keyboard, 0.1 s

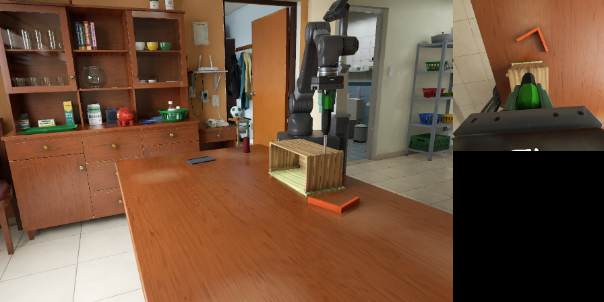R 373 119 1123, 1 100 0, -94 0 -34, 33. Base. Camera 1210, -1 23 97, 100 3 0

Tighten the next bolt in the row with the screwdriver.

> x33
